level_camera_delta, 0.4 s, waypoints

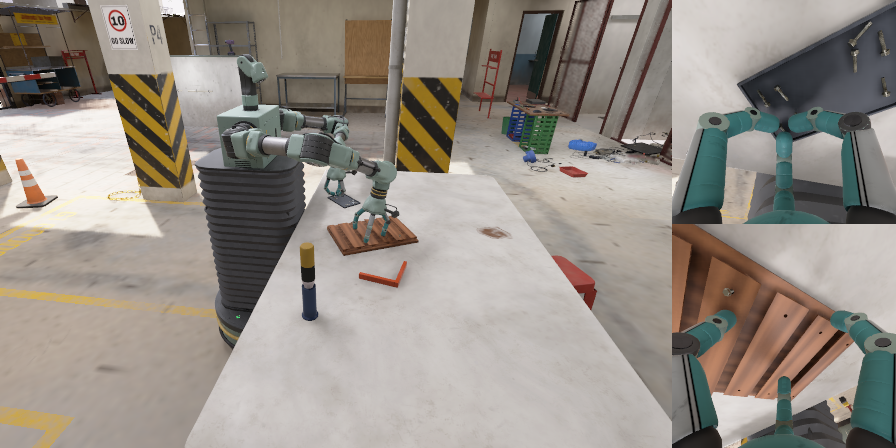R 122 654 1169, -20 98 -7, -93 -21 -30, 110, tips 0 -64 147, 54 31 147, -54 32 147. L 0 685 1609, 0 100 0, 62 0 -78, 12, tips 0 14 133, 12 -7 133, -12 -7 133. Base. Camera 702, 0 47 88, 100 0 0

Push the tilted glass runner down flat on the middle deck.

R499497500500500501499t500501500i500500500m500500500 L500500500t500500500i500500499m500500500 B500500500
